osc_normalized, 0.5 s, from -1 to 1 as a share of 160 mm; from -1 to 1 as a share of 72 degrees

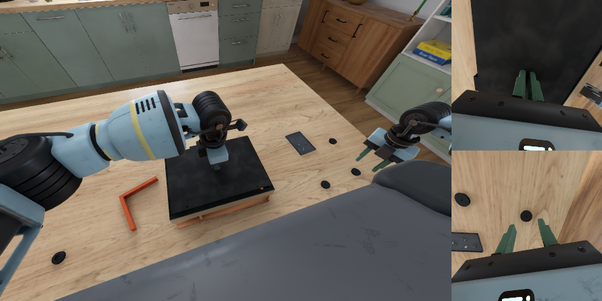R 317 -597 70, 0 -1 -100, -94 -35 0, 46. L 450 -80 118, 1 0 -100, -100 3 -1, 7. Base. Head -18 53. Camera 178 -23 557, 57 -19 -80, -32 -95 0

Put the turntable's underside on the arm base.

[0.000, 0.000, 0.000, 0.000, 0.000, 0.000, 0.17, 0.000, 0.001, -0.027, 0.000, 0.000, 0.000, 0.99, 0.000, 0.000, 0.000, 0.000, 0.000]
